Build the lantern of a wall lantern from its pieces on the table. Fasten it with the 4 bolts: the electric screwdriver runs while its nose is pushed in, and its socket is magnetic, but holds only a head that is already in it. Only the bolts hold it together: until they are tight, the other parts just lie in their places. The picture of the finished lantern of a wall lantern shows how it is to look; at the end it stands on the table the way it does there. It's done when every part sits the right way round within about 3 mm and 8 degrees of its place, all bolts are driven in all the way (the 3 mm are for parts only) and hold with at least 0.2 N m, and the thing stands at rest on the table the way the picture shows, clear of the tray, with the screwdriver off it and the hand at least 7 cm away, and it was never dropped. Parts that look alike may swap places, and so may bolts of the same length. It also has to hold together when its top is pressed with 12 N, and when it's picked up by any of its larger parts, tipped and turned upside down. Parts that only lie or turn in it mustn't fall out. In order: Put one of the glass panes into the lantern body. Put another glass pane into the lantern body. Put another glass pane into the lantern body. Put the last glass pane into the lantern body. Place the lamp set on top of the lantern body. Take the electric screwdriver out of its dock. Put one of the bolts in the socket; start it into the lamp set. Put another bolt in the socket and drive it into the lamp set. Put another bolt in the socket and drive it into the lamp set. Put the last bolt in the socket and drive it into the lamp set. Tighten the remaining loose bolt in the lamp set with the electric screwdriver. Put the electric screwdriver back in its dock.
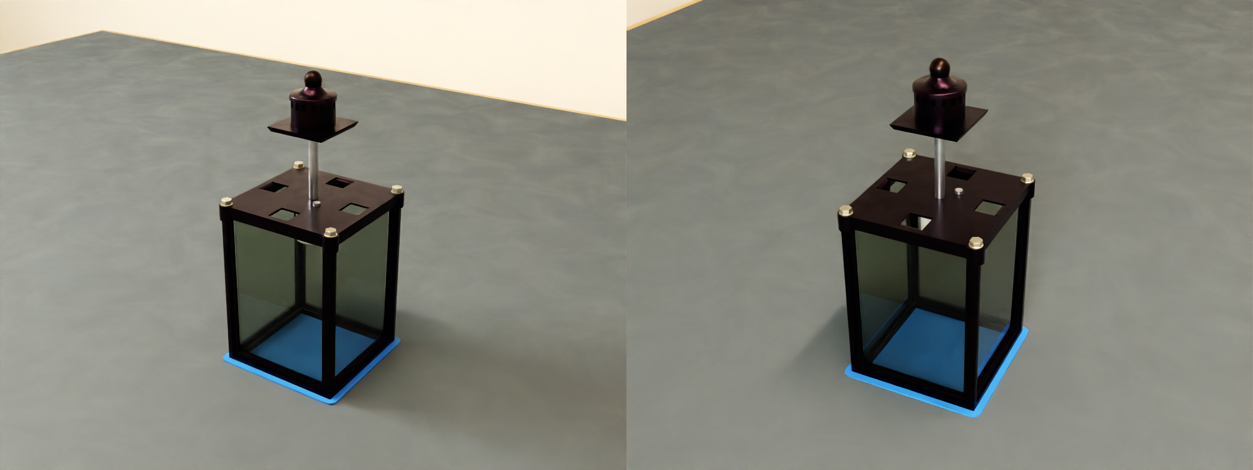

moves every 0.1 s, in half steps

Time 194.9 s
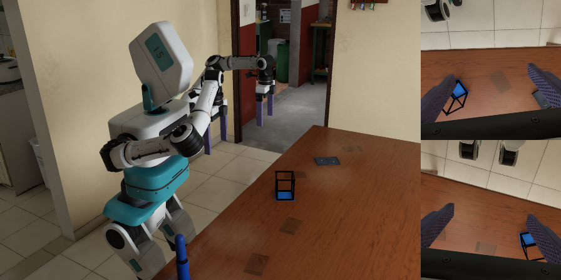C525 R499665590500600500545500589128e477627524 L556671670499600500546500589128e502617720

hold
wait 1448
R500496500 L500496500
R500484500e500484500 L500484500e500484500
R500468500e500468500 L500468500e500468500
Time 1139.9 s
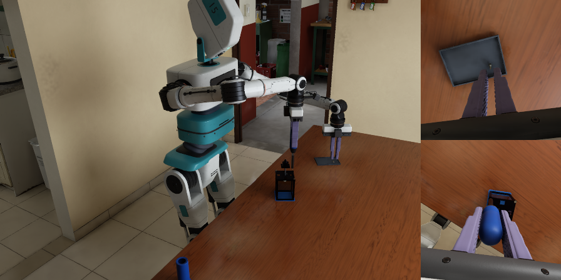C525 R580682620500600499491499400032e516608581 L644731682500600501599500488011e593660737

hold
R501500502
R501504502
R501506502
R501506502
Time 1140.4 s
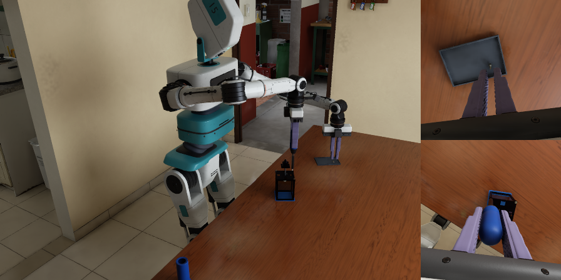C525 R580683620500600499491499400032e517608581 L644731682500600501599500488011e593660737

R501506502
R500504500
R500502500
hold
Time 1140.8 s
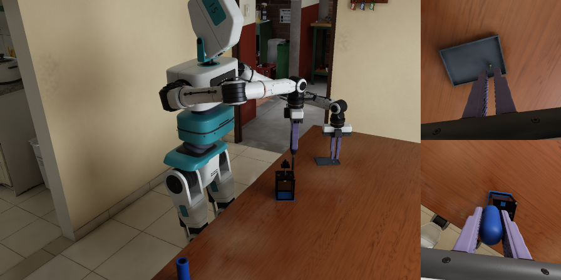C525 R580684620500600499491499400032e517609581 L644731682500600501599500488011e593660737

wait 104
L501502502
L501510509
L500518514500502500500
L501516512
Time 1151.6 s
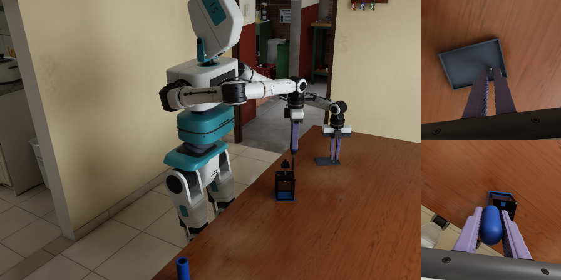C525 R580684620500600499491499400032e517609581 L644734683500600501599500487011e592661738

L500512507
L500512503
L500512500
L502512499
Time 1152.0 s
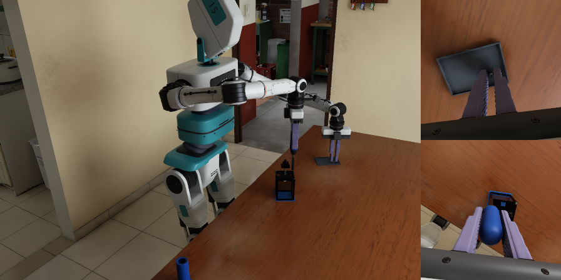C525 R580684620500600499491499400032e517609581 L644736684500600501599500487011e592662738

L500512500
hold
hold
L500498500500500500496
hold
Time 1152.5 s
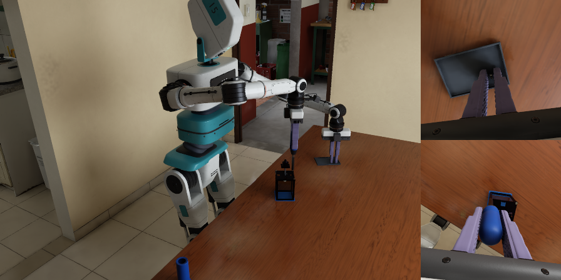C525 R580684620500600499491499400032e517609581 L644738684500600501599500487011e592662737

hold
hold
hold
hold
L500500500500500500497
